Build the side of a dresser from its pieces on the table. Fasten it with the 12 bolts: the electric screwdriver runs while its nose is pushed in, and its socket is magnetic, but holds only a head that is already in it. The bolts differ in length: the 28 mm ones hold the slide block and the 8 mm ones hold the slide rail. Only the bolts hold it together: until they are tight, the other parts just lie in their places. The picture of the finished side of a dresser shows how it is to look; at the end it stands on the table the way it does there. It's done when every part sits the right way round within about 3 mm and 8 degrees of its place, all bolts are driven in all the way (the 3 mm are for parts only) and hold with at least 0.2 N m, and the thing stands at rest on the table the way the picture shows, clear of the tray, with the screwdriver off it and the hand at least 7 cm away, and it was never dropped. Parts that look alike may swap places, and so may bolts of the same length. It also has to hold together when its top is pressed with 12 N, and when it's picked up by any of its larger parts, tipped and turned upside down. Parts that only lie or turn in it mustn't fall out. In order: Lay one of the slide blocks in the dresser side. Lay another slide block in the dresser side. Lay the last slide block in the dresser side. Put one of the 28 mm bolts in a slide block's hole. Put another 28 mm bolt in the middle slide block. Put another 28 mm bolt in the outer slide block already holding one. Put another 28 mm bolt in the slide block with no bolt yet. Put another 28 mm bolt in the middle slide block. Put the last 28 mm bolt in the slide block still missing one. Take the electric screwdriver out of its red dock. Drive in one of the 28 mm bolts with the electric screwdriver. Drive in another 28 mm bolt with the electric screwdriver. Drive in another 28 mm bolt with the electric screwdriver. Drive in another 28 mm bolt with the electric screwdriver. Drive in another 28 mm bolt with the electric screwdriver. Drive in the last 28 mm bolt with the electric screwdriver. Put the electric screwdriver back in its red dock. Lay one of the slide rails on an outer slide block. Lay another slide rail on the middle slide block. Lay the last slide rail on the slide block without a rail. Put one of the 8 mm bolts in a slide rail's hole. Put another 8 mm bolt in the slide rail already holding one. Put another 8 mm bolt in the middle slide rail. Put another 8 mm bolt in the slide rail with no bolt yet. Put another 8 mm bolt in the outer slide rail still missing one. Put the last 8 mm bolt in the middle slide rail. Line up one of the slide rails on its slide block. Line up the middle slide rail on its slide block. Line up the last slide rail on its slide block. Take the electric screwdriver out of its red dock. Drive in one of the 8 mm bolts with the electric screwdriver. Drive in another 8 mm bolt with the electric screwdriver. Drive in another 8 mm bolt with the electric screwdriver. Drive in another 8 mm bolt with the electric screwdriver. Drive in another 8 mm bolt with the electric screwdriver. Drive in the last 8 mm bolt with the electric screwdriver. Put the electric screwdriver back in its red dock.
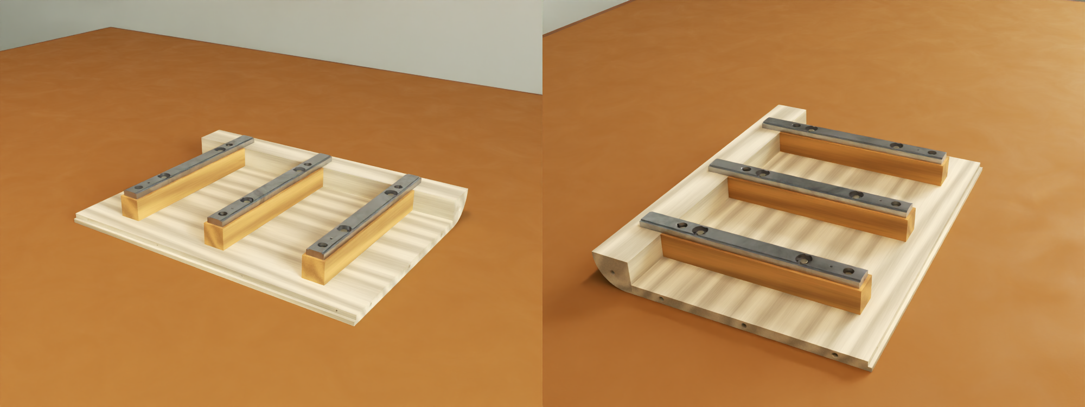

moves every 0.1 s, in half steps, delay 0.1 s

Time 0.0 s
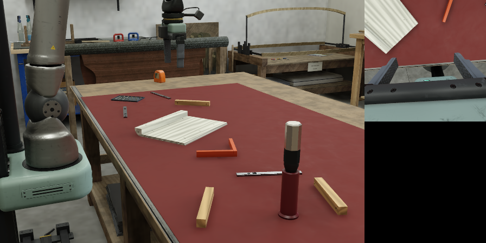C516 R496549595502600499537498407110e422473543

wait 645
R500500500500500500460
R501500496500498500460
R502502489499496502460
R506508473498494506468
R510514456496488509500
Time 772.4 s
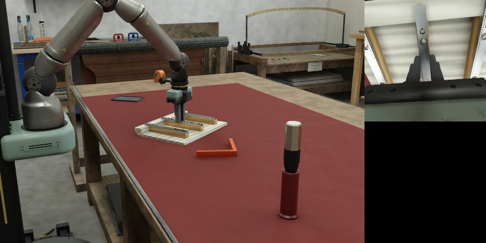C516 R497614654499600503555498583016e438496625

hold
hold
hold
hold
hold
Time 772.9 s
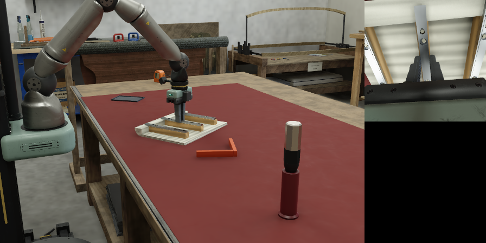C516 R497614654499600503555498583016e438496625

hold
hold
hold
hold
hold
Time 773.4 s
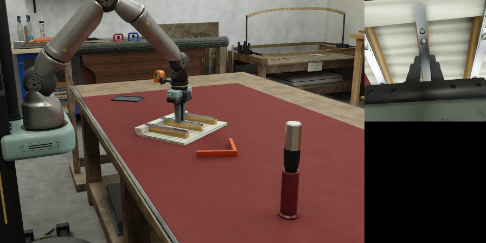C516 R497614654499600503555498583016e438496625

hold
hold
hold
hold
hold
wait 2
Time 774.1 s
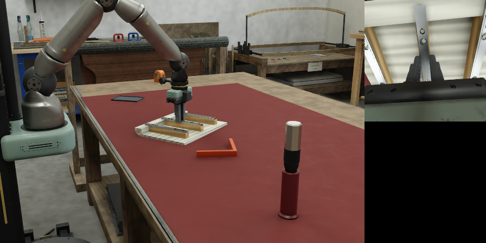C516 R497614654499600503555498583016e438496625

hold
hold
hold
hold
hold
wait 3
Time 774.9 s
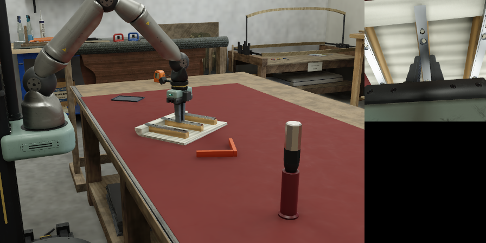C516 R497614654499600503555498583016e438496625

hold
hold
hold
hold
hold
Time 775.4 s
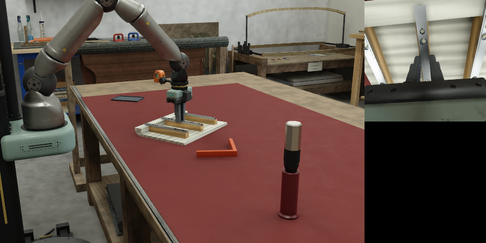C516 R497614654499600503555498583016e438496625

hold
hold
hold
hold
hold
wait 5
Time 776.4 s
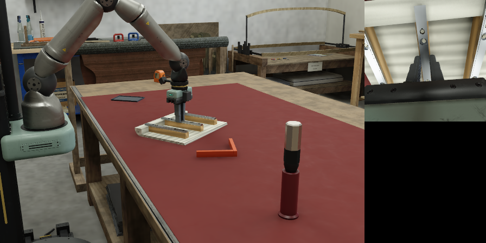C516 R497614654499600503555498583016e438496625

hold
hold
hold
hold
hold
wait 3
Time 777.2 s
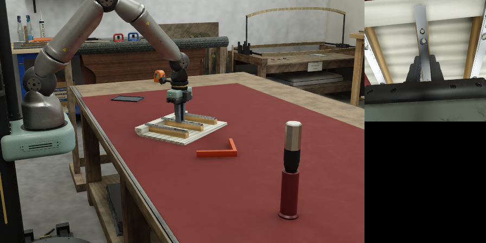C516 R497614654499600503555498583016e438496625

hold
hold
hold
hold
hold
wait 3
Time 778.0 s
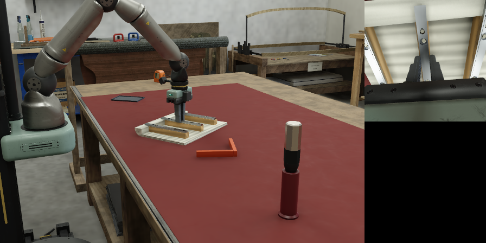C516 R497614654499600503555498583016e438496625

R500502500500500500515
R500502500500500500512
hold
hold
hold
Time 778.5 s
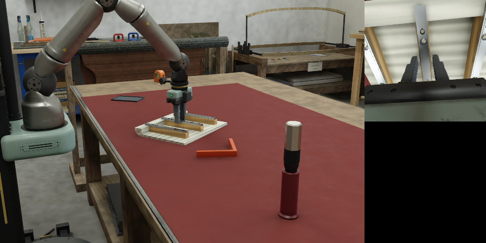C516 R497615654499600503555498583028e438496625

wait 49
R500496500
R498490499
R496480495
R490472486
R478468468
R466470451
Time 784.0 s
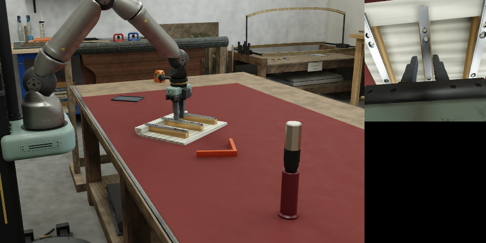C516 R495610651499600503555498583028e433492623

R457482435
R453496430
R457508438
R468514455
R482514473
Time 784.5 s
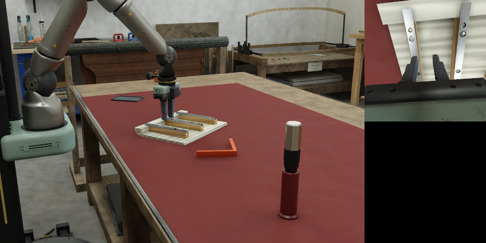C516 R484608635500600503555498583028e423486617

R492510487
hold
hold
hold
hold
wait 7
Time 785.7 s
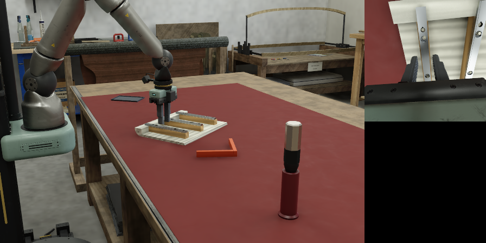C516 R482609633499600503555498583028e423486616

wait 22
R500504500
R500508500
R500516500
R500522500
R500520500
R500512500
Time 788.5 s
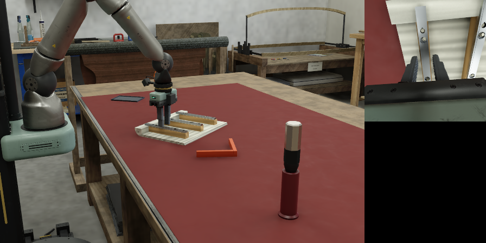C516 R482613633499600503555498583028e426487616

R500506500
hold
hold
R500500500500500500497
hold
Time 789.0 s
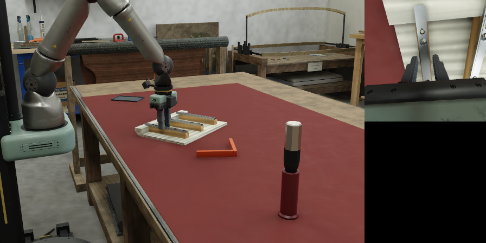C516 R482614633499600503555498583028e427488616

R500500500500500500497
hold
R500500500500500500497
hold
R500500500500500500497
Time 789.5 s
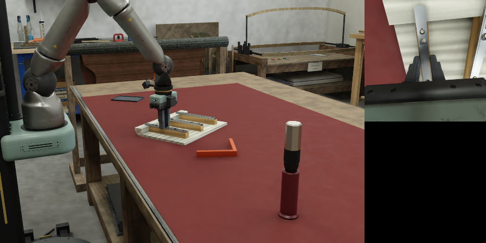C516 R482614633499600503555498583019e427488616

hold
R500500500500500500497
hold
hold
hold
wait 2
